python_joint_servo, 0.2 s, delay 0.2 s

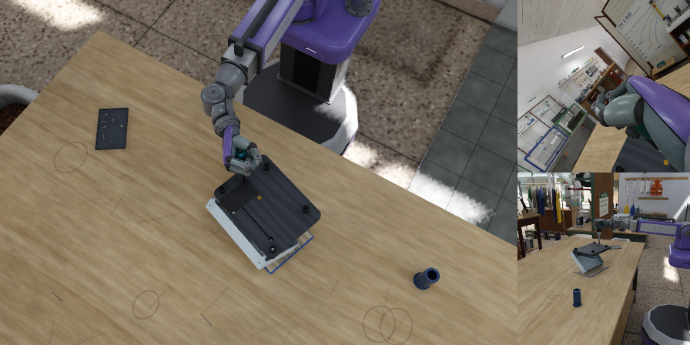R joints -5 94 36 91 -50 -3, 665 250 342, -4 100 -1, 99 4 10, 0, tips 36 66 101, 18 32 74, 6 29 74, -8 26 68, -20 27 71. Torso joints 545. Base. Camera 1023 477 1300, -33 -22 -92, -53 85 -2
arm.servo_j([-0.087, 1.635, 0.036, 1.591, -0.875, -0.054])
arm.gripper.move(0.000)
arm.move_thumb(0.036, 0.066, 0.101)
arm.move_index(0.018, 0.032, 0.074)
arm.move_middle(0.006, 0.029, 0.074)
arm.move_ring(-0.008, 0.026, 0.068)
arm.move_little(-0.020, 0.027, 0.071)
torso.move(0.545)
base.move(0.000, 0.000, 0.000)

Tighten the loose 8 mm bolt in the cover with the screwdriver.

arm.servo_j([-0.086, 1.628, 0.035, 1.593, -0.876, -0.062])
arm.move_thumb(0.034, 0.067, 0.101)
arm.move_index(0.019, 0.031, 0.073)
arm.move_ring(-0.009, 0.029, 0.053)
arm.move_little(-0.018, 0.027, 0.050)
